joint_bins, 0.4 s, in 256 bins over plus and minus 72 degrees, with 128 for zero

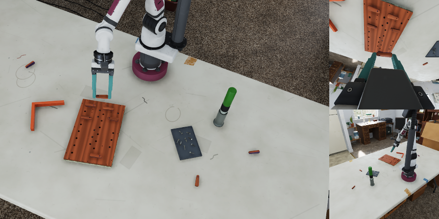R joints 19 7 129 28 32 98, 369 -55 188, 42 15 -89, -42 91 -5, 46. Camera 1062 356 1255, -56 -13 -82, -37 92 11

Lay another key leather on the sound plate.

143 142 140 195 116 63 115
